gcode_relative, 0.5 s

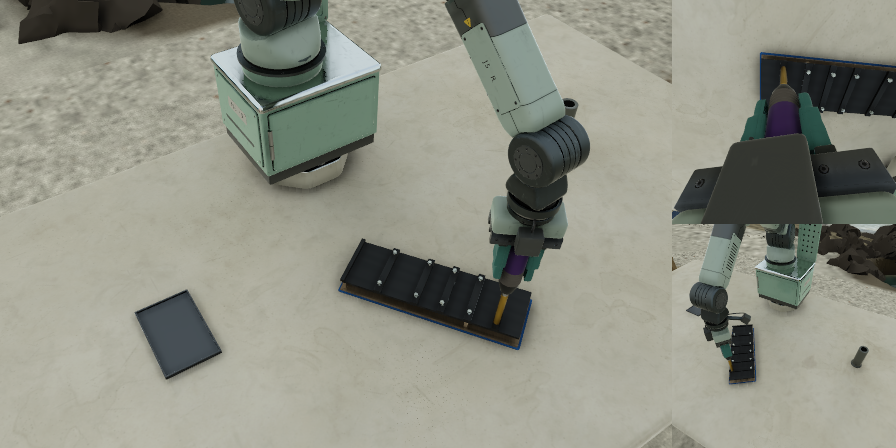R 559 43 167, -1 0 -100, -62 -78 1, 33. Camera 944 -500 898, -59 36 -72, 53 85 -1

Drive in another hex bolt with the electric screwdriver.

G91 G1 X-17.7 Y-10.2 Z30.1 A0.0 B-0.1 C0.6 S0.3
